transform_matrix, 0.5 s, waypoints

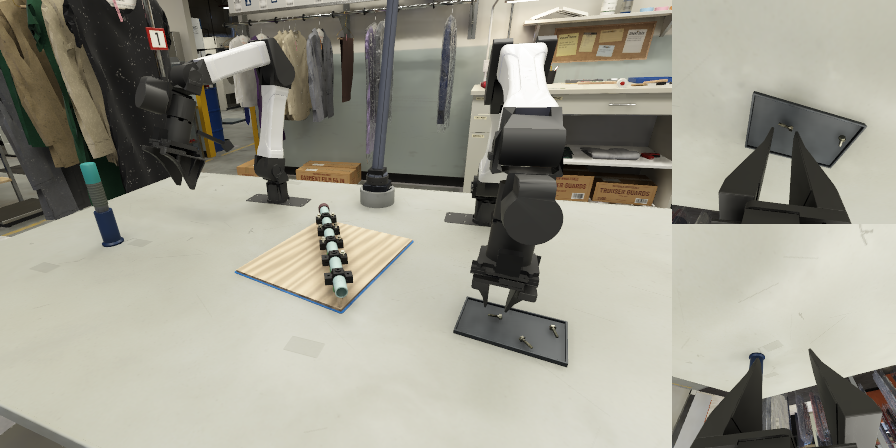R 312 -402 127, 40 -12 -91, 31 95 0, 61. L 455 317 32, 14 -5 -99, 7 100 -4, 26. Camera 971 268 381, -84 -35 -41, -37 93 -4
right matrix: -0.866 0.305 0.396 0.312 0.279 0.952 -0.125 -0.402 -0.415 0.002 -0.910 0.127; gripper: 0.061
left matrix: -0.989 0.066 0.135 0.455 0.060 0.997 -0.050 0.317 -0.138 -0.041 -0.990 0.032; gripper: 0.026

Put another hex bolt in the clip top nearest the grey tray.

right matrix: -0.866 0.306 0.395 0.312 0.279 0.952 -0.126 -0.402 -0.414 0.001 -0.910 0.127
left matrix: -0.847 -0.531 0.036 0.448 -0.531 0.836 -0.138 0.318 0.044 -0.136 -0.990 0.036; gripper: 0.017
